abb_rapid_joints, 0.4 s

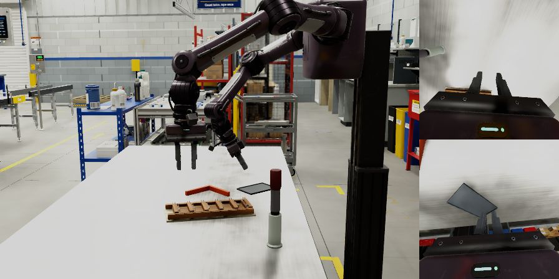R joints 65 20 -117 60 -72 13 -51, 361 -203 851, -49 -7 -87, 5 -100 5, 11. L joints 99 54 -133 67 -58 18 -149, 521 483 1026, 0 0 -100, 97 26 0, 31. Torso joints 925. Base. Camera 343 1708 1336, 9 -98 -19, -100 -9 -1
T_ROB_R: MoveAbsJ [64.8,20.5,-117.1,59.8,-71.7,13.0,-50.6], vmax, fine, tool0;
T_ROB_R: g_MoveTo 11.2;
T_ROB_L: MoveAbsJ [99.4,54.3,-133.3,66.7,-58.4,18.4,-149.3], vmax, fine, tool0;
T_ROB_L: g_MoveTo 31.1;
Set_torso [925.5];
Set_base [0.0,0.0,0.0];

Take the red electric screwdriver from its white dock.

T_ROB_R: MoveAbsJ [65.4,21.3,-116.5,61.5,-72.3,12.5,-50.0], vmax, fine, tool0;
T_ROB_L: MoveAbsJ [101.1,59.4,-131.9,73.8,-60.1,14.0,-144.6], vmax, fine, tool0;
Set_torso [927.7];
Set_base [0.0,0.1,0.0];
